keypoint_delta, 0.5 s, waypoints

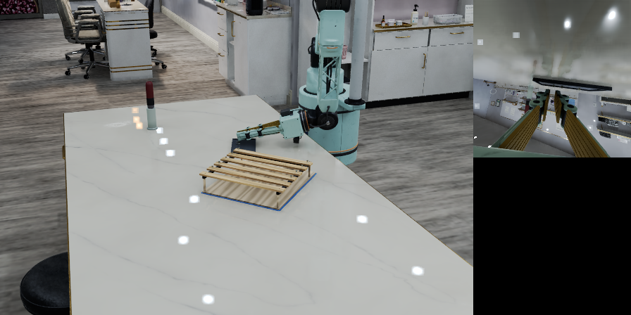R 16 748 2084, -96 26 11, -12 -1 -99, 14. Base. Camera 786, 0 38 93, 100 1 0

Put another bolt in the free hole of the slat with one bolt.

R499510498501500499501500508 B500500500
